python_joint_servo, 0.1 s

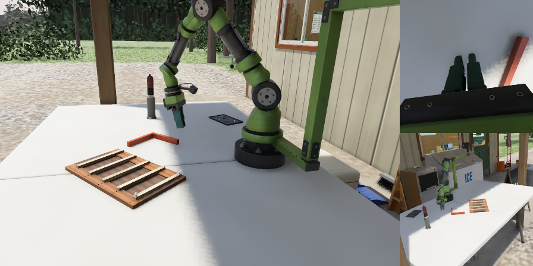R joints 21 32 -33 111 -2 62 -52, 221 -271 45, -19 10 -98, 46 89 0, 10. Camera 393 787 382, -22 -92 -33, -97 22 2
arm.servo_j([0.365, 0.565, -0.582, 1.945, -0.027, 1.083, -0.900])
arm.gripper.move(0.010)

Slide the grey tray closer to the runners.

arm.servo_j([0.489, 0.581, -0.609, 1.939, 0.023, 1.046, -0.937])
